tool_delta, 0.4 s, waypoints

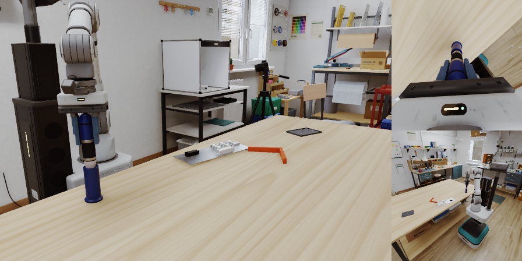R -277 218 744, 1 100 -1, -99 1 -13, 33. Base. Camera 1147, 0 25 97, 100 0 0

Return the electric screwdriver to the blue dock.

R500501502499499500529 B500500500
